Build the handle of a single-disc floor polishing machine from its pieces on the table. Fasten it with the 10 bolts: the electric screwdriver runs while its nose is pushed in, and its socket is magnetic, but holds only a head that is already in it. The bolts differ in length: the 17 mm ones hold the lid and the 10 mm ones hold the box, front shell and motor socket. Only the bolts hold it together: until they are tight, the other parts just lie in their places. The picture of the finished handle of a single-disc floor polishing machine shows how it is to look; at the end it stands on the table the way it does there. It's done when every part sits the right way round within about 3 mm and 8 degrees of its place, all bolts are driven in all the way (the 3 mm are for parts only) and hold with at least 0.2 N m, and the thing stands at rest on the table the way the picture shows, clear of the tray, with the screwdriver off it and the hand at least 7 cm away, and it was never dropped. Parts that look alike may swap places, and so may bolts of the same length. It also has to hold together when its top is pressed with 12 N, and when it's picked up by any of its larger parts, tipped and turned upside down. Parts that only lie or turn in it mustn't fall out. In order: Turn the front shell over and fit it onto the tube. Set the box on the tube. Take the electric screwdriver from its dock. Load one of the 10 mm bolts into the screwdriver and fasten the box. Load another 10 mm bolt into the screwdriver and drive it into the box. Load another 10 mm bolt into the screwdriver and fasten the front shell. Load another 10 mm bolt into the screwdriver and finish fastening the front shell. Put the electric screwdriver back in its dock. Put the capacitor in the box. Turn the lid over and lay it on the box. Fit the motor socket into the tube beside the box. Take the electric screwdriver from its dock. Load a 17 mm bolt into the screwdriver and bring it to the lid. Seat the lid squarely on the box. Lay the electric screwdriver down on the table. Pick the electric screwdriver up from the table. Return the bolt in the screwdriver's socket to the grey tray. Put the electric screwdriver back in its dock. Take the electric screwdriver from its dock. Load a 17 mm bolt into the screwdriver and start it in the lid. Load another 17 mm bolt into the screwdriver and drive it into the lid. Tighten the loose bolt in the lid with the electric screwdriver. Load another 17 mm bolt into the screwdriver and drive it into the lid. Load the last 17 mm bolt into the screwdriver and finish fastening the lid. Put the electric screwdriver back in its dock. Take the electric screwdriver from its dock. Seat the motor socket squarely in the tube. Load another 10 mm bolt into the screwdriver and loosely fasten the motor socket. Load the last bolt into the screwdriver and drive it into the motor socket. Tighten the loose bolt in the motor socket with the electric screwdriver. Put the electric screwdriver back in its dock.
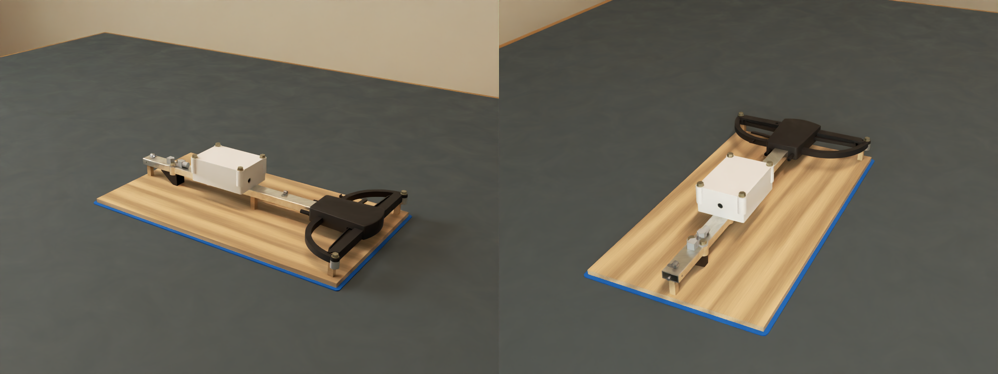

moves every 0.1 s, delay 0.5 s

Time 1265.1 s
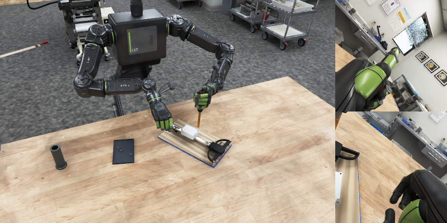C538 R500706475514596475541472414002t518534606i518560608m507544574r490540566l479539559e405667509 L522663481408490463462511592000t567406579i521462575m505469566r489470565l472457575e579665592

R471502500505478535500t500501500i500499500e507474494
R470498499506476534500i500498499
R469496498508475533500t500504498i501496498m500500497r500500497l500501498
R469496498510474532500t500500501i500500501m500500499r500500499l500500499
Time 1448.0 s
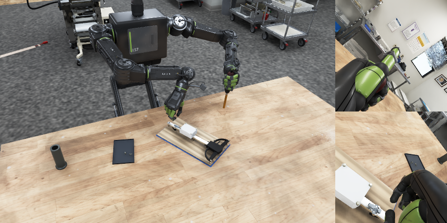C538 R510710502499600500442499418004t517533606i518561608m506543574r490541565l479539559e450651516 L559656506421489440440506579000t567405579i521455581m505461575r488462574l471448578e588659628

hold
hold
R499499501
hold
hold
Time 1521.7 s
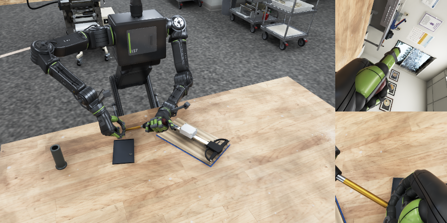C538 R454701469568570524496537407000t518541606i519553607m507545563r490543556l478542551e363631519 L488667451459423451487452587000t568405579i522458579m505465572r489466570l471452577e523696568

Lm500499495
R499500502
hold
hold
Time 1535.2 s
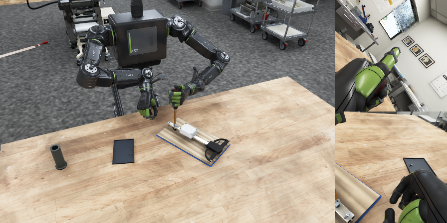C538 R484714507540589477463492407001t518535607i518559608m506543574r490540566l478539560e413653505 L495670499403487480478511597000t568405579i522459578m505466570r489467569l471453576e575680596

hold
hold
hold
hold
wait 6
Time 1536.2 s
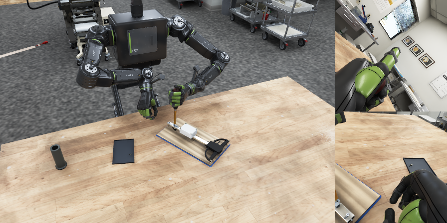C538 R484714507540589477463492407001t518535607i518559608m506543574r490540566l478539560e413653505 L495670499403487480478511597000t568405579i522459578m505466570r489467569l471453576e575680596

hold
hold
hold
hold
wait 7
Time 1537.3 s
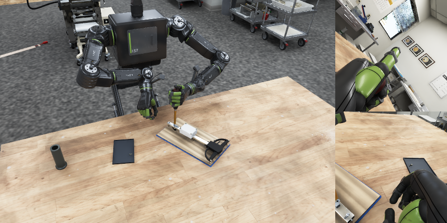C538 R484714507540589477463492407001t518535607i518559608m506543574r490540566l478539560e413653505 L495670499403487480478511597000t568405579i522459578m505466570r489467569l471453576e575680596

hold
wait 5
Lm500499495
hold
hold
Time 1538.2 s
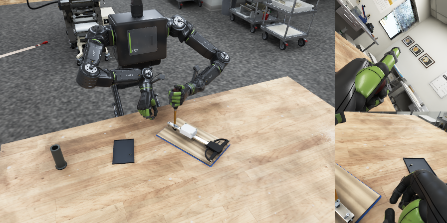C538 R484714507540589477463492407001t518535607i518559608m506543574r490540566l478539560e413653505 L495670499403487480478511597000t568405579i522459578m505466570r489467569l471453576e575680596

hold
hold
hold
hold
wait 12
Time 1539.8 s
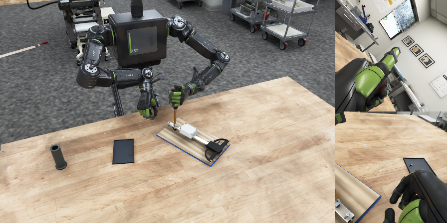C538 R484714507540589477463492407001t518535607i518559608m506543574r490540566l478539560e413653505 L495670499403487480478511597000t568405579i522459578m505466570r489467568l471453576e575680596

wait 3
L500498499
L500498498
L499498498
L499499498
L499500499
L499501501
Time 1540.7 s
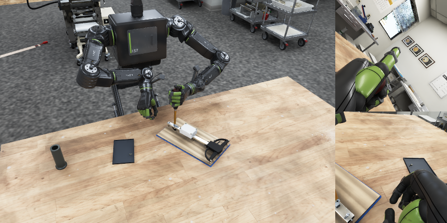C538 R484714507540589477463492407001t518535607i518559608m506543574r490540566l478539560e413653505 L496670498403487480478511597000t568405579i522459578m505466570r489467568l471453576e575679596

hold
hold
hold
hold
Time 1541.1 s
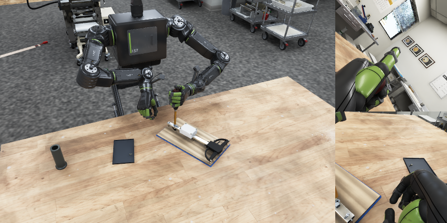C538 R484714507540589477463492407001t518535607i518559608m506543574r490540566l478539560e413653505 L496670497403487480478511597000t568405579i522459578m505466570r489467568l471453576e575679595

hold
hold
hold
hold
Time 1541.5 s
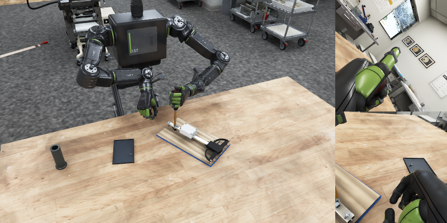C538 R484714507540589477463492407001t518535607i518559608m506543574r490540566l478539560e413653505 L496670497403487480478511597000t568405579i522459578m505466570r489467568l471453576e574679595

hold
hold
hold
hold
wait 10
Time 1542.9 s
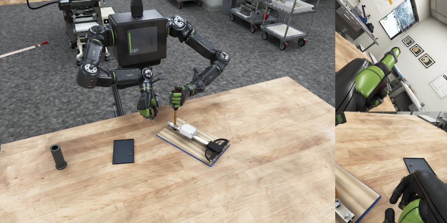C538 R484714507540589477463492407001t518535607i518559608m506543574r490540566l478539560e413653505 L496670497403487480478511597000t568405579i522459578m505466570r489467568l471453576e574679595

hold
hold
hold
hold
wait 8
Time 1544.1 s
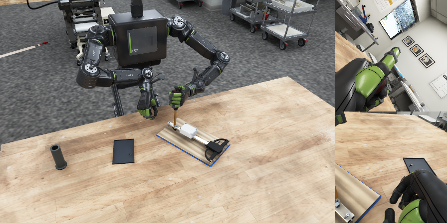C538 R484714507540589477463492407001t518535607i518559608m506543574r490540566l478539560e413653505 L496670497403487480478511597000t568405579i522459578m505466570r489467568l471453576e574679595

hold
hold
hold
hold
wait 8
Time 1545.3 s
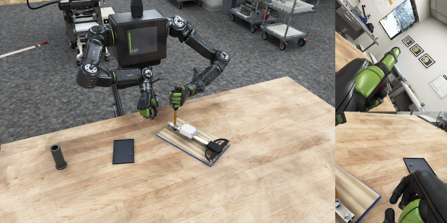C538 R484714507540589477463492407001t518535607i518559608m506543574r490540566l478539560e413653505 L496670497403487480478511597000t568405579i522459578m505466570r489467568l471453576e574679595

hold
hold
hold
hold
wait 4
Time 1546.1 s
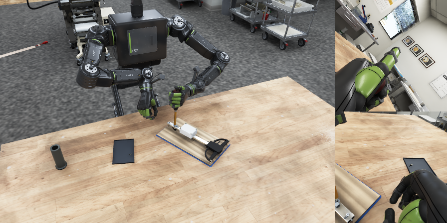C538 R484714507540589477463492407001t518535607i518559608m506543574r490540566l478539560e413653505 L496670497403487480478511597000t568405579i522459578m505466570r489467568l471453576e574679595

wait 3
L498499501
L498501501
L499502501
L499502501
L499502501
hold
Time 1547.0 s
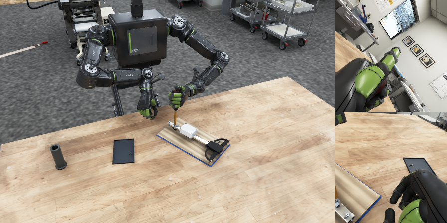C538 R484714507540589477463492407001t518535607i518559608m506543574r490540566l478539560e413653505 L495671497403487480478511597000t568405579i522459578m505466570r489467568l471453576e574679595

hold
hold
hold
hold
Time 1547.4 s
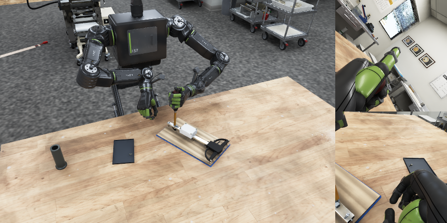C538 R484714507540589477463492407001t518535607i518559608m506543574r490540566l478539560e413653505 L495672497403487480478511597000t568405579i522459578m505466570r489467568l471453576e574680595

hold
hold
hold
hold
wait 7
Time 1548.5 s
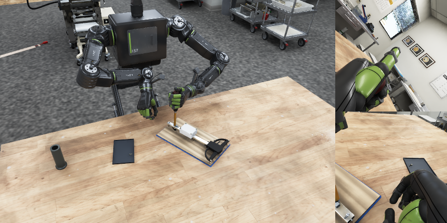C538 R484714507540589477463492407001t518535607i518559608m506543574r490540566l478539560e413653505 L495672497403487480478511597000t568405579i522459578m505466570r489467568l471453576e574680595

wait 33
L499499501
L499501501
hold
L499501501
hold
hold
hold
L499500501500500500500
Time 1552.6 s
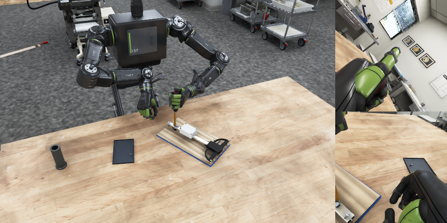C538 R484714507540589477463492407001t518535607i518559608m506543574r490540566l478539560e413653505 L495673497403487480478511597000t568405579i522459578m505466570r489467568l471453576e574680595

hold
hold
hold
hold
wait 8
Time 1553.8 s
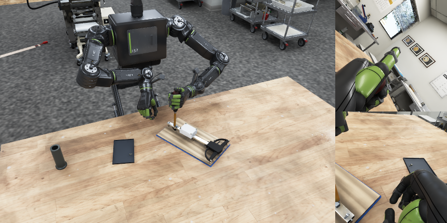C538 R484714507540589477463492407001t518535607i518559608m506543574r490540566l478539560e413653505 L495673498403487480479511597000t568405579i522459578m505466570r489467568l471453576e574680595

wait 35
L500499500
L500498499
hold
L500499500
L499501501
L499502501
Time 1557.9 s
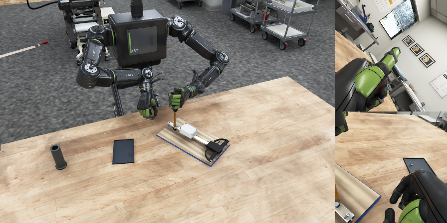C538 R484714507540589477463492407001t518535607i518559608m506543574r490540566l478539560e413653505 L495673498403487480479511597000t568405579i522459578m505466570r489467568l471453576e574680595

L499502501
hold
hold
hold
hold
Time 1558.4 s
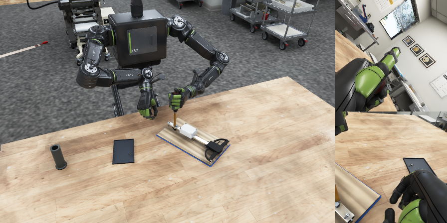C538 R484714507540589477463492407001t518535607i518559608m506543574r490540566l478539560e413653505 L495673497403487480479511597000t568405579i522459578m505466570r489467568l471453576e574680595

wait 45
L500502501
L500503501
L500504500
L499504500
Lr500499496
hold
L500503501
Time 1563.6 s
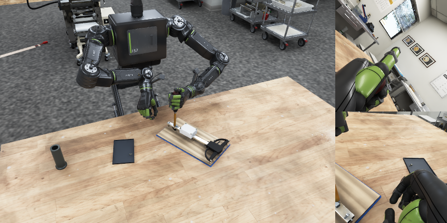C538 R484714507540589477463492407001t518535607i518559608m506543574r490540566l478539560e413653505 L495673497403487480479511597000t568406579i522459578m505466570r489467568l471453576e574680595

hold
hold
hold
hold
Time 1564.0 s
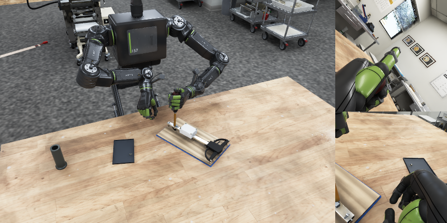C538 R484714507540589477463492407001t518535607i518559608m506543574r490540566l478539560e413653505 L495674497403488480479511597000t568406579i522459578m505466570r489468568l471453576e574681595

hold
hold
hold
hold
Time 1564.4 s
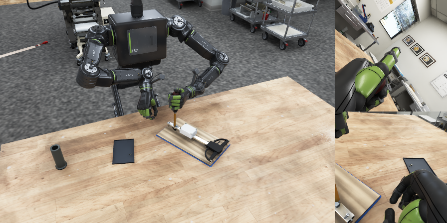C538 R484714507540589477463492407001t518535607i518559608m506543574r490540566l478539560e413653505 L495674497403488480479511597000t568406579i522459578m505466570r489468568l471453576e574681595

hold
hold
hold
hold
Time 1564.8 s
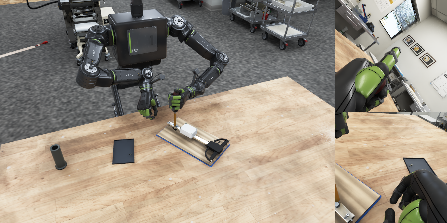C538 R484714507540589477463492407001t518535607i518559608m506543574r490540566l478539560e413653505 L495674497403488480479511597000t568406579i522459578m505466570r489468568l471453576e574681595

hold
hold
L500496500
L500482500
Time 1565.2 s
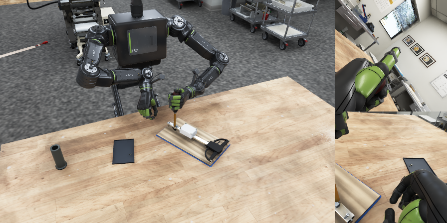C538 R484714507540589477463492407001t518535607i518559608m506543574r490540566l478539560e413653505 L495674497403487480479511597000t568406579i522459578m505466570r489468568l471453576e574681595

L500476501
L499481502i500501496
hold
hold
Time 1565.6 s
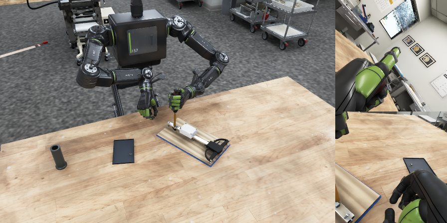C538 R484714507540589477463492407001t518535607i518559608m506543574r490540566l478539560e413653505 L495673497403488480478510597000t568405579i522459578m505466570r489468568l471453576e574680595

Lm500499495
Lr500499496
hold
hold
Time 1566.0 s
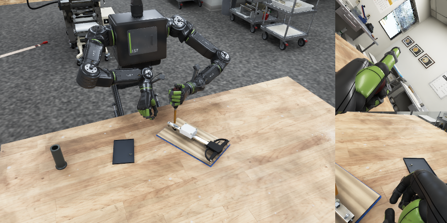C538 R484714507540589477463492407001t518535607i518559608m506543574r490540566l478539560e413653505 L495668497403487480478511597000t568406579i522459577m505466570r489468568l471454576e575678594

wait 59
R496497498500499501500
R492495493500497503500
R485494482500492506500
R479494469500488510500t500500499i500499499
R476494458501484513500i500499500e460471502
R476496452501482515500
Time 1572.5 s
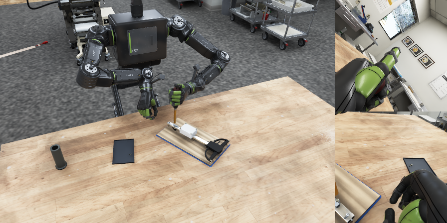C538 R484714506539589477464492407001t518535607i518559608m506543574r490540566l478539560e412652505 L495668497403486480478511597000t568406579i522460577m505466569r489468568l471454576e575678594

R476497449502480515500e466475507
R477498449503480514500 Le498499500
R477500449504480514500e482481506
R477503453505480513500
